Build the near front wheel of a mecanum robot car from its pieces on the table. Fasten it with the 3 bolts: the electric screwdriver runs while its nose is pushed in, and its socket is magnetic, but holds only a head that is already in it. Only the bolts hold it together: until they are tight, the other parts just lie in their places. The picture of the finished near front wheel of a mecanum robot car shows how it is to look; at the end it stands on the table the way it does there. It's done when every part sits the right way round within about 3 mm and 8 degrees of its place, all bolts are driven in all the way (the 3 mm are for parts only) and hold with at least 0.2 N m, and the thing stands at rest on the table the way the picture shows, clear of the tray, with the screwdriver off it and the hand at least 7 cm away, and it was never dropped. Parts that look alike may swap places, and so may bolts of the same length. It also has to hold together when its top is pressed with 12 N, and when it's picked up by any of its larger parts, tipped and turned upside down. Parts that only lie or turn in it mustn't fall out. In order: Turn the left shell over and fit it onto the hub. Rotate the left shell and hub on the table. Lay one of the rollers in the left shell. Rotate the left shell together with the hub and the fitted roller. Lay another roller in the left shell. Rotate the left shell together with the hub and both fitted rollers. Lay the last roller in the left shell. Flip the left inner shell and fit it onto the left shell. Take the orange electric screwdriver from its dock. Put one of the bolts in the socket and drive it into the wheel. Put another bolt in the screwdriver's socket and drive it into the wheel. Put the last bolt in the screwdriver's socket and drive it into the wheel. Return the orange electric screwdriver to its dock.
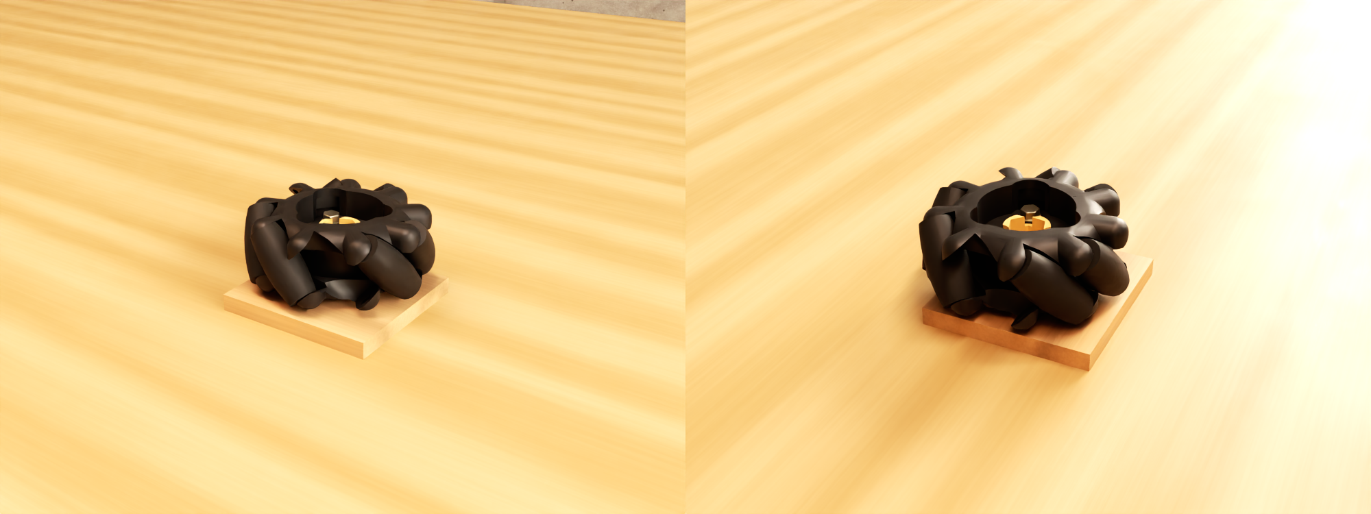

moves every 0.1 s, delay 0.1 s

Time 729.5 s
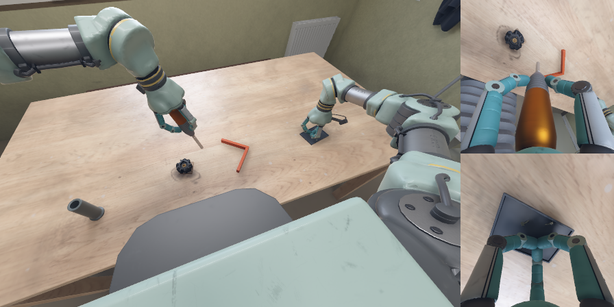C555 R600643381503600492412499453000t500493632i506504633m494504632e614564319 L469585339522597508502492600029t500523646i520490645m480489645e401522290

R500492498
R499488498
R495485496500500501500
R488484495499500503500
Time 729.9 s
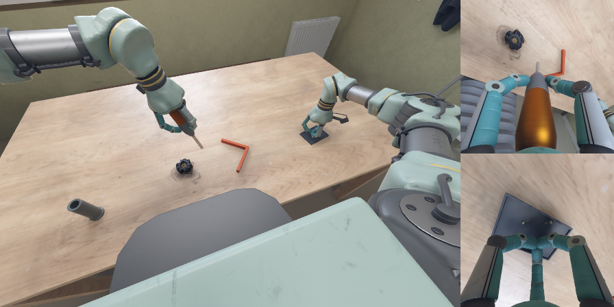C555 R600641381503600492412499453000t500493632i506504633m494504632e615563319 L469585339522597508502492600029t500523646i520490645m480489645e401522290

R478485492498501506500
R467487489497502510500
R458490486496502513500
R452493484495502515500
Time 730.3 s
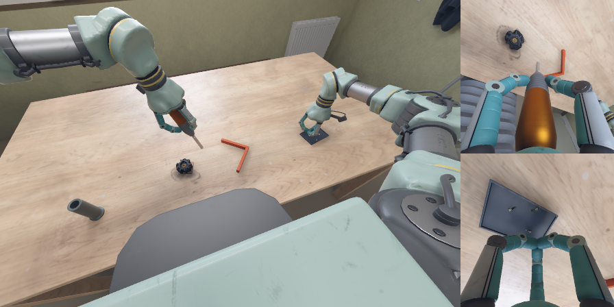C555 R592636378495599490411491455000t500493632i506504633m494504632e616561318 L469585339522597508502492600029t500523646i520490645m480489645e401522290

R449495483495503516500
R447495482495503516500
R446495482495503516500
R446495482494503516500
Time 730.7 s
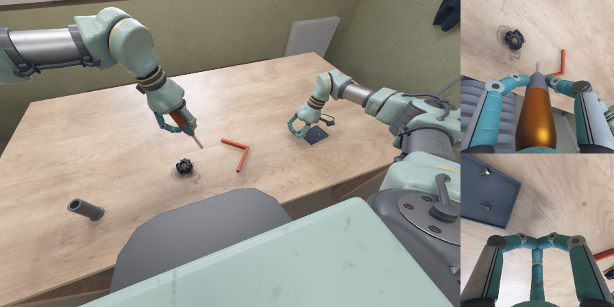C555 R575635373477596485413473458000t500493632i506504633m494504632e616563318 L469585339522597508502492600029t500523646i520490645m480489645e401522290

R446495482494503516500
R447495482494503516500
R446495482495502516500
R446495482495502516500
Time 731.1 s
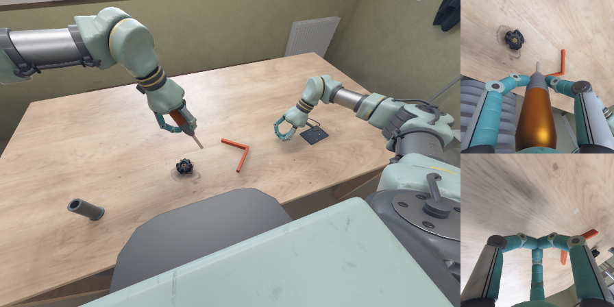C555 R556634367460589479419455463000t500493632i506504633m494504632e614567318 L469585339522597508502492600029t500523646i520490645m480489645e401522290

R446496482495502517500
R446496482494503517500
R446496482494503516500
R445495482494503516500
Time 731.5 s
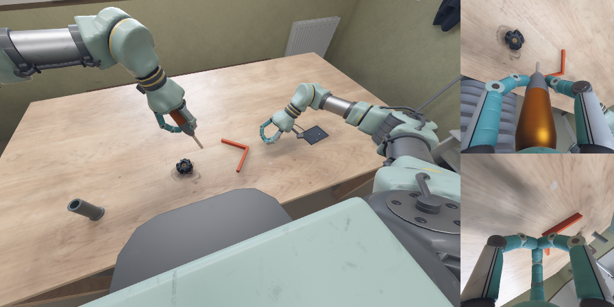C555 R538633362444579475428438469000t500493632i506504633m494504632e611573319 L469585339522597508502492600029t500523646i520490645m480489645e401522290

R445495482495502516500 Li474520480
R445496482494502516500
R446496482494502516500
R446496482494503516500
